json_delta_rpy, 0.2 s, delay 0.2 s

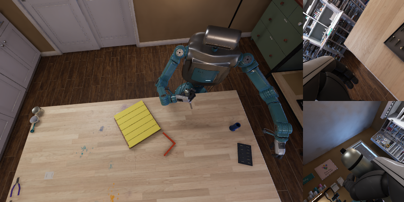R 451 -88 343, -73 66 18, 68 66 31, 0, tips 35 63 103, 20 36 70, 5 36 69. L 667 525 75, -2 23 -97, -98 -21 -3, 36, tips 15 -21 124, 21 -73 126, 4 -72 125. Base. Camera 982 -210 1157, -43 -16 -89, -24 97 -6

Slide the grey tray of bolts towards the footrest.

{"base": {"forward": 0.0, "left": 0.0, "turn_left": -2.5}}
